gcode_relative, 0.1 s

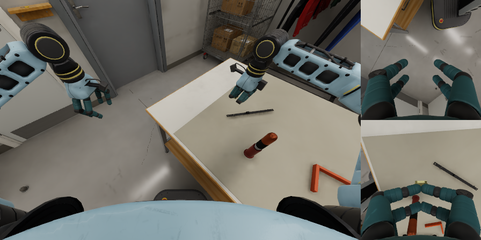R 496 -254 215, 1 0 -100, 63 -77 0, 0, tips 19 -7 110, 19 8 110, -19 5 108, -19 -6 108. L 422 303 250, 0 1 -100, -98 18 0, 50, tips 19 33 131, 19 -33 131, -19 -33 131, -19 33 131. Base. Head 0 55. Camera 126 0 595, 57 0 -82, 0 -100 0

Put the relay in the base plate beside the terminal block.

T1 G91 G1 X-0.5 Y-16.2 Z6.5 A0.1 B0.1 C6.0 S0.0
T2 G91 G1 X0.0 Y0.0 Z0.0 A0.0 B0.0 C0.0 S50.2
